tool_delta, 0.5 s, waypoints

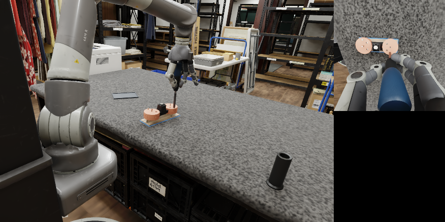R 65 251 907, -2 100 4, 73 -1 68, 18, tips 0 -18 174, 30 13 175, 0 23 178, -30 103 173. Base. Camera 427, 3 40 92, 100 -7 0

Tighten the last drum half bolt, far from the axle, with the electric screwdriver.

R451500503500546500486t500521490i500490495m500473489r500506496 B500500500
